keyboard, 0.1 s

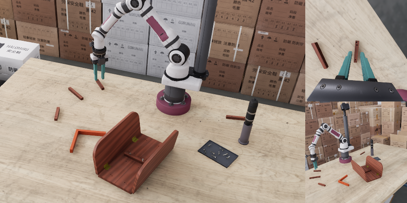R -195 1147 1752, -1 100 0, 89 0 45, 26. Camera 1195, 4 59 81, 100 -7 0

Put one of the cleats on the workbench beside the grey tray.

-
